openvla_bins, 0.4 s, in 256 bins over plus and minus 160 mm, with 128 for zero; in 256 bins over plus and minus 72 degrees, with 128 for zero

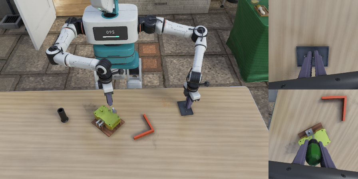R -141 62 1256, 2 67 74, 23 72 -66, 32. L 349 105 1429, 3 66 75, 26 72 -65, 9. Base. Camera 1173, -3 -67 -75

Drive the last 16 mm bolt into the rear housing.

128 128 128 128 128 128 0 129 130 131 128 130 130 18 128 128 128
